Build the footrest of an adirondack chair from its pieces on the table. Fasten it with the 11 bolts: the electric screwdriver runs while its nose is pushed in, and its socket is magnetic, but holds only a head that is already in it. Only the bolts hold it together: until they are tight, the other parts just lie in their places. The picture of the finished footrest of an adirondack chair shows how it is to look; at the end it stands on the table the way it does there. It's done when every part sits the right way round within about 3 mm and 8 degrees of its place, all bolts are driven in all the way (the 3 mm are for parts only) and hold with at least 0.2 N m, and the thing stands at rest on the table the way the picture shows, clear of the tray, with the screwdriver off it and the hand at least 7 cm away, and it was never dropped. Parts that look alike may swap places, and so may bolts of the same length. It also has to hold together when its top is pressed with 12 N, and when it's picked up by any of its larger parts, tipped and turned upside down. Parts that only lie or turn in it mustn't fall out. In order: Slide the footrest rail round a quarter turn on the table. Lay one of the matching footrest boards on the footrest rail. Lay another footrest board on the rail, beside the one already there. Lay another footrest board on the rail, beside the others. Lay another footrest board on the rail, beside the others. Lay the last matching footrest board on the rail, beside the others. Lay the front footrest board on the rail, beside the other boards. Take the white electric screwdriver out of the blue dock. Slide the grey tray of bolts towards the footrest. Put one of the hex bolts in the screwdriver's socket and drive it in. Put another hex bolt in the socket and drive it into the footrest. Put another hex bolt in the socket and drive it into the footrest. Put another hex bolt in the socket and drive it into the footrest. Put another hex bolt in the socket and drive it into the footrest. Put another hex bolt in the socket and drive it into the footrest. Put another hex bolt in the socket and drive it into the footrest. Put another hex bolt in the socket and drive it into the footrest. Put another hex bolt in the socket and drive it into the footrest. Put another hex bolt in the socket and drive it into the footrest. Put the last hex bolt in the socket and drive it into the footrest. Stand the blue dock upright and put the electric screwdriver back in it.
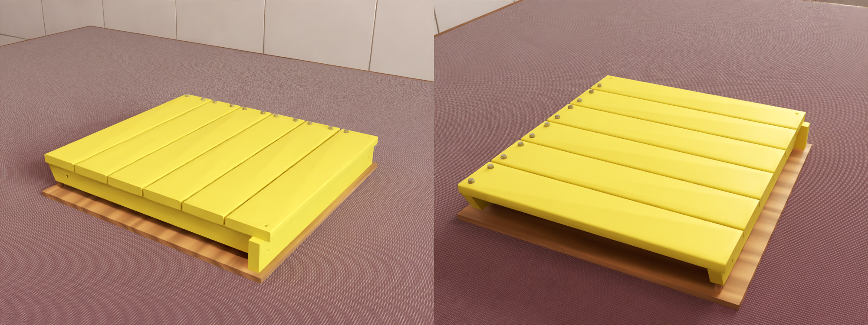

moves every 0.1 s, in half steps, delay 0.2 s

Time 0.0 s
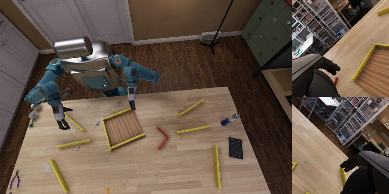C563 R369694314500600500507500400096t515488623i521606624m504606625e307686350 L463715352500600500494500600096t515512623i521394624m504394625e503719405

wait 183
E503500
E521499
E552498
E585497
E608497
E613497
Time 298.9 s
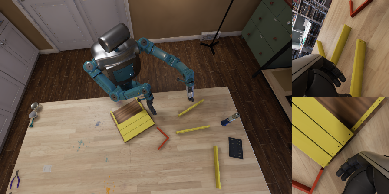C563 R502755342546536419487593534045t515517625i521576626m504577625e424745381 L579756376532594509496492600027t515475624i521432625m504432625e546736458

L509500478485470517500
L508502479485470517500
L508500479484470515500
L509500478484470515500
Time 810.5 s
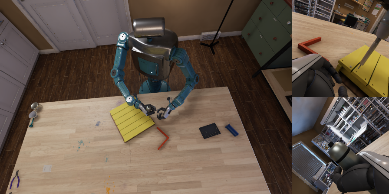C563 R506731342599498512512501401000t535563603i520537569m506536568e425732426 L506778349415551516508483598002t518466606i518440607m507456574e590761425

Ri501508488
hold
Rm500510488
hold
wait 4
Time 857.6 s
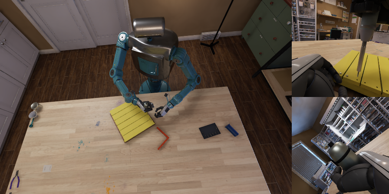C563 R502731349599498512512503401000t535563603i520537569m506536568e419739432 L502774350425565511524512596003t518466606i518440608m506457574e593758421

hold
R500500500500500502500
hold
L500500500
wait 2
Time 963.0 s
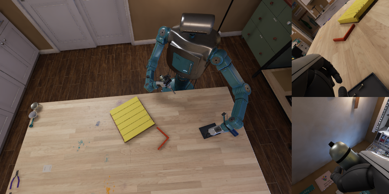C563 R536712401579462549530453417000t535564603i520537569m506536568e499756467 L604774305495600497593506536003t518466607i519440608m507456574e665730374

hold
hold
Ri502508489
hold
Rm500509489
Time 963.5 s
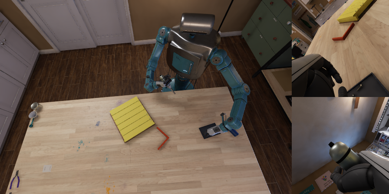C563 R536713401579462549530453417000t535564603i520537569m505536568e499756467 L604775305495600497593506536003t518466607i519440608m507456574e664731375

hold
Rm501510489
hold
Ri501508489
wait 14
Rm499510489
hold
hold
hold
hold
hold
Rm501510490
hold
hold
hold
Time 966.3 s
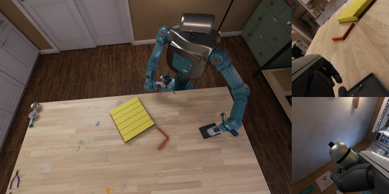C563 R536713401579462549530453417000t535564603i520537569m505536568e499756467 L604775305495600497593506536003t518466607i519440608m507456574e664731375

hold
hold
hold
Ri501508489
hold
hold
hold
Rm500510489
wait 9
L502502500500498500500
L506504501502490498500e501508506
Rm499509489 L514508499503478495500
L520510498505466495500e512508516
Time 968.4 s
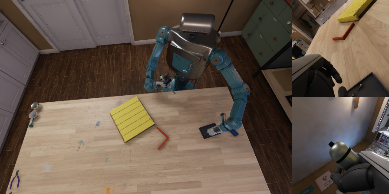C563 R536713401579462549530453417000t535564603i520537569m506537568e499756467 L605775305496600498591504541003t518466607i519440608m507456574e664731375

L525508495503456495500
L527504494502450498500e517510523
L527498490498450500500
Rm500510489 L523494491496454503500
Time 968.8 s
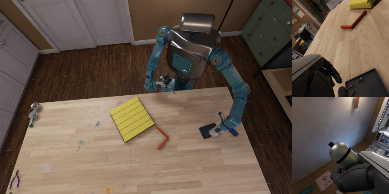C563 R536712401579462549530453417000t535564603i520537569m505536568e499756467 L610777304499600499577501564003t518466607i518440608m507456574e668733379

L519492492495462503500
Rm501510489 L513492493495474503500
hold
L502500500500496500500
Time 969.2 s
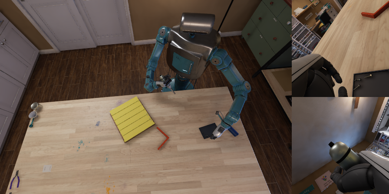C563 R536713401579462549530453417000t535564603i520537569m505536568e499756467 L614775302497600496556505582003t518466607i518440608m507456574e670734383

hold
hold
hold
hold
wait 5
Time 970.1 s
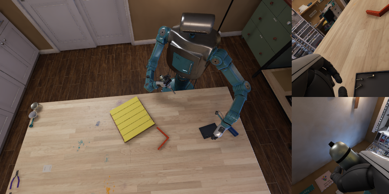C563 R536713401579462549530453417000t535564603i520537569m505536568e499756467 L614775302497600496555505583003t518466607i518440608m507456574e670734383

hold
hold
hold
hold
hold
hold
hold
Rm500510489
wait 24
Ri502508489
hold
Rm499510490
hold
Ri501508489
hold
hold
Rm500510489
hold
Rm501510489
hold
hold
L498504498
L497512496
L495522497498500500500
L495530495
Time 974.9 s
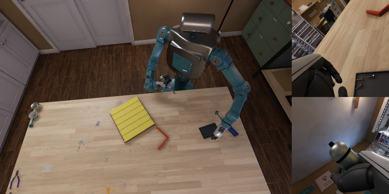C563 R536712401579462549530453417000t535564603i520537569m506537568e499756467 L614776302497600496555505583003t518466607i518440608m507456574e670735383

L495536495
L493538495
L495534497
L498524498
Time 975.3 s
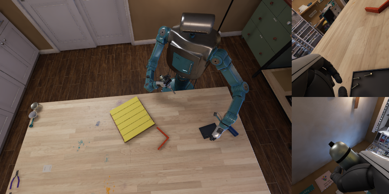C563 R536713401579462549530453417000t535564603i520537569m506537568e499756467 L613783301497600495555506583003t518466607i518440608m507456574e667738383

L500514498
L500510500
hold
hold
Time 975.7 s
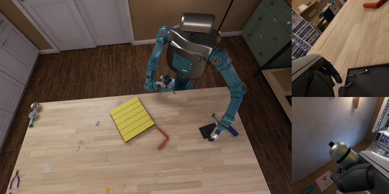C563 R536712401579462549530453417000t535564603i520537569m506537568e499756467 L612787300497600495555506583003t518466607i518440608m507456574e666740383

hold
Ri501508489
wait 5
L500504500
Rm499509489 L500506500
L500510500
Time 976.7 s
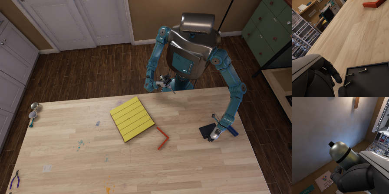C563 R536713401579462549530453417000t535564603i520537569m506537568e499756467 L612788301497600495555506583003t518466607i518440608m507456574e666740383

L500512502
L500512502
Rm500510489 L500512502
L500514502i499500500
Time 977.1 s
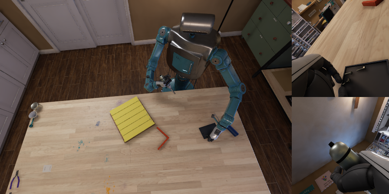C563 R536712401579462549530453417000t535564603i520537569m505536568e499756467 L612790301497600494555506583003t518466607i519440608m507456574e666741384

L500518502i499499501
Rm501510489 L500500502
Li499498503
hold
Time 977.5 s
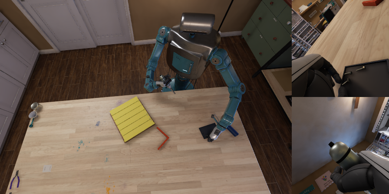C563 R536713401579462549530453417000t535564603i520537569m505536568e499756467 L612790301497600494555506583003t518466607i518441606m507456574e665741384

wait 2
Li499499502
hold
Li499498502
hold
Lt500499500i500500501
L500504502t500498499i500502499
L500506502t501496498i501504498m500500498
Lt500496498i501505498m500500497
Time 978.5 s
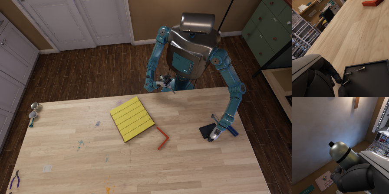C563 R536713401579462549530453417000t535564603i520537569m506536568e499756467 L612790301497600495555506583002t518466606i518441608m507456574e666741384

Rm500510489 Lt500498499i500502499m500500497
L500504500t500498500i500502500m500500497
L500506500t500498500m500500497
Li500502500m500500497
L500506502t500498499i500502500m500500497
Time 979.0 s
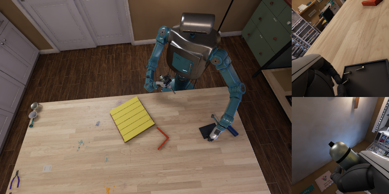C563 R536712401579462549530453417000t535564603i520537569m506536568e499756467 L612790301497600495555506583000t518462605i519445605m507456570e665741384

L500508502t499502502i499497503m499500506
Lt500502502
Li499495504
Li499495504m500500502
L501508504i499495505
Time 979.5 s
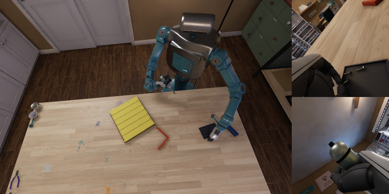C563 R536712401579462549530453417000t535564603i520537569m506536568e499756467 L612790301497600494555506583000t518462606i519446605m506456573e665741384

L500508508i499494505
L498508511
L496510511i499495504
L497510513
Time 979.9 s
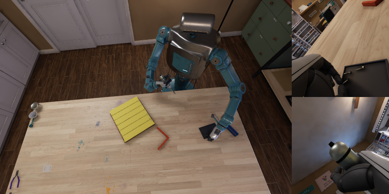C563 R536712401579462549530453417000t535564603i520537569m506536568e499756467 L612790301497600494555507583000t518462607i519444607m506457574e666741385

L497508513i499496504
L498510511
L499510506i499497503
Li499498502
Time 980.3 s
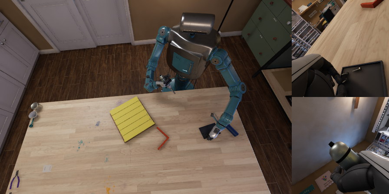C563 R536712401579462549530453417000t535564603i520537569m506536568e499756467 L611790303497600494555507583000t518463607i519442609m506456574e667741385

L500508502t499499500i499501501
Lt500496500i501505500
Rm499510490 L500508502t500496500i501506500
Lt500496500i501505500
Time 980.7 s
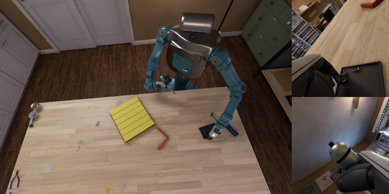C563 R536712401579462549530453417000t535564603i520537569m506536568e499756467 L611790304497600494555507583000t518462607i518443608m506457574e667741385

Lt500499499i500501500
Lt500496497i500503498m500500498
Rm500510489 Lt501495497i501504498m500500497
Li501504498m500500497
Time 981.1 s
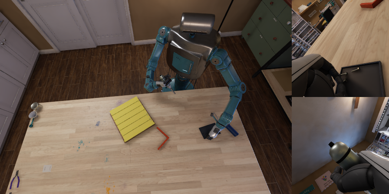C563 R536712401579462549530453417000t535564603i520537569m505537568e499756467 L611790304497600494555506583000t517459607i519448607m506457574e667741385

Rm501510489 L500506502m500500497
L500502500m500500497
L500504500m500500497
Lm500500497
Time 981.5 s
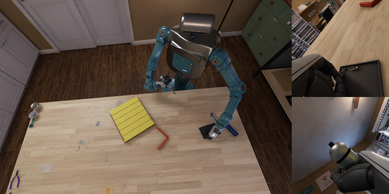C563 R536712401579462549530453417000t535564603i520537569m505537568e499756467 L611791304497600495555506583000t518459606i520448607m506456570e667741386

Lm500500497
Lm500500497
Lm500500497
hold
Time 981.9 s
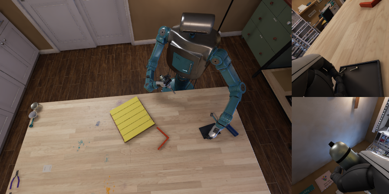C563 R536712401579462549530453417000t535564603i520537569m506537568e499756467 L611791304497600495555506583000t518459606i520448607m506456566e667741386

Lm500499498e507488494
hold
Lm500499499
hold
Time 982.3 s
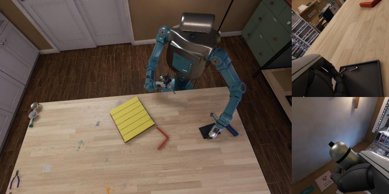C563 R536712401579462549530453417000t535564603i520537569m506537568e499756467 L611791304497600495555506583000t518459606i520448607m506456563e668740385

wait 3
L502502500t500497498i500503499m500500501
L500498500t500501499i499498500m500501505
L500492500t500506501i499493501m500501509
L502486500t500507501i499492501m500501506
L504478501
